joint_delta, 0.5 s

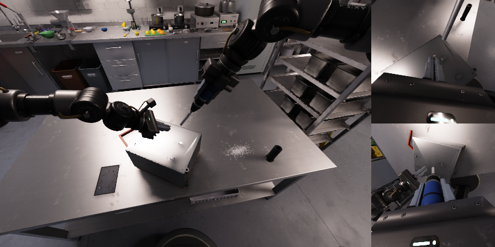R joints 114 27 -98 98 -58 28 -6, 537 -62 1200, 0 49 -87, 0 -87 -49, 37. L joints 92 41 -105 119 -31 -16 -94, 531 79 1046, 35 -64 -68, -92 -35 -15, 2. Torso joints 806. Base. Camera 131 -1 1502, 68 0 -73, -1 -100 0

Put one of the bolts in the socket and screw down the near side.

R497490504498502495508463 L481465503478512484471498 B500500500
